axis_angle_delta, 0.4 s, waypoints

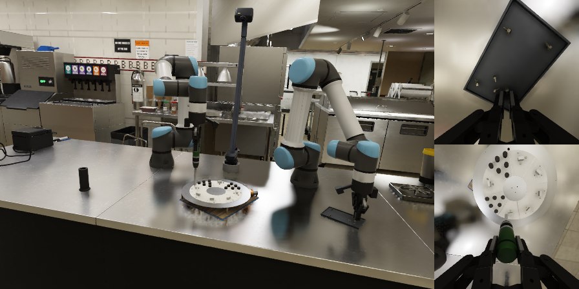R 402 -99 239, 1 0 -100, 98 21 1, 30. L 414 592 28, 0 3 -100, -100 -4 0, 8. Camera 1476 230 532, -95 -21 -25, -23 97 5

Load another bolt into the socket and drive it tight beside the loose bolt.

right position: 0.0 0.0 0.0; rotation: -0.65 -0.17 0.74 0.7; gripper: 0.0
left position: 0.0 0.0 -0.1; rotation: 0.84 0.53 0.06 0.1; gripper: 0.9
